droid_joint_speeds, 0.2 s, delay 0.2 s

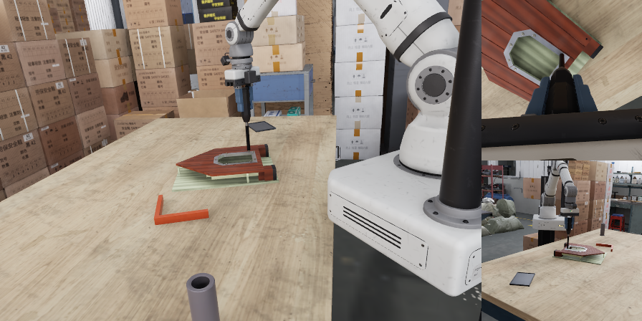R joints -11 39 86 0 55 -5, 655 120 197, 0 0 -100, 28 -96 0, 30. Torso joints 503. Base. Camera -352 619 427, 85 -40 -34, -45 -89 -8

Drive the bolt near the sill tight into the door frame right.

[0.00, 0.02, 0.02, 0.00, -0.03, 0.00, 1.00, 0.000, 0.000, 0.000, 0.00]
